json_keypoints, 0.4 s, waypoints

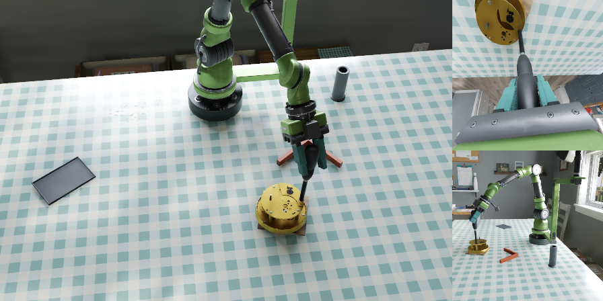R 459 186 979, 56 16 -81, -28 96 0, 39. Camera 1229 -98 1974, -64 7 -76, 11 99 0
{"arm": {"points": [392.1, 166.0, 1076.3, 467.3, 157.3, 978.6, 450.5, 213.9, 978.5]}}

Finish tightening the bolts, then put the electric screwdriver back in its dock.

{"arm": {"points": [392.1, 166.0, 1072.5, 465.5, 161.8, 974.5, 451.6, 209.0, 974.4]}}
